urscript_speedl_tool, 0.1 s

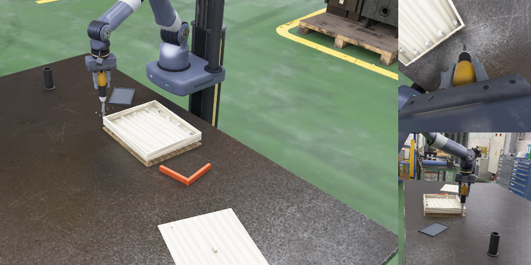R -336 899 1737, 0 100 0, -91 0 -41, 36. Base. Camera 1062, 3 54 84, 100 -5 0

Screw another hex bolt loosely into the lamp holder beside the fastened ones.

speedl(in_tool([0.000, 0.000, 0.000, 0.00, -0.01, 1.60]), a=5)
rq_move(255)
set_base([0.000, 0.000, 0.00])
